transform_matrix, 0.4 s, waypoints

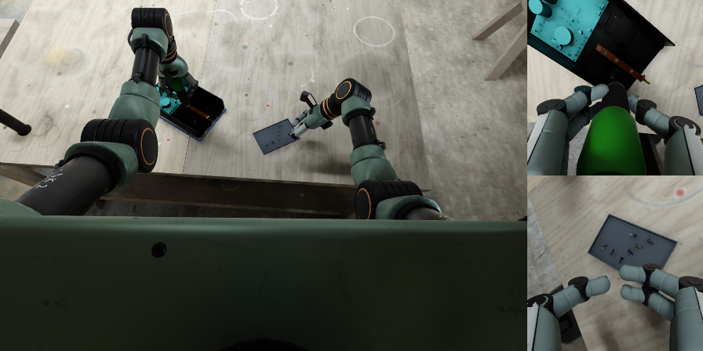R 555 -91 95, 6 56 -83, 84 -48 -26, 9, tips 0 -14 129, 12 12 131, -12 13 131. L 635 262 177, 1 2 -100, 0 -100 -2, 20, tips 0 20 145, 12 -15 146, -12 -17 146. Base. Camera 112 1 830, 36 0 -93, 1 -100 0
right matrix: 0.541 0.839 0.059 0.555 0.677 -0.477 0.561 -0.091 0.499 -0.263 -0.826 0.095; gripper: 0.009; thumb: 0.000 -0.014 0.129; index: 0.012 0.012 0.131; middle: -0.012 0.013 0.131
left matrix: 1.000 -0.004 0.012 0.635 -0.004 -1.000 0.021 0.262 0.012 -0.021 -1.000 0.177; gripper: 0.020; thumb: 0.000 0.020 0.145; index: 0.012 -0.015 0.146; middle: -0.012 -0.017 0.146
base: 0.000 0.000 0.000

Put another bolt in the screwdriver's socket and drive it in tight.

right matrix: 0.541 0.839 0.060 0.555 0.677 -0.477 0.561 -0.091 0.499 -0.263 -0.826 0.095
left matrix: 1.000 -0.004 0.013 0.636 -0.004 -1.000 0.021 0.261 0.013 -0.021 -1.000 0.176; gripper: 0.005; thumb: 0.000 -0.012 0.128; index: 0.012 0.009 0.135; middle: -0.012 0.012 0.131
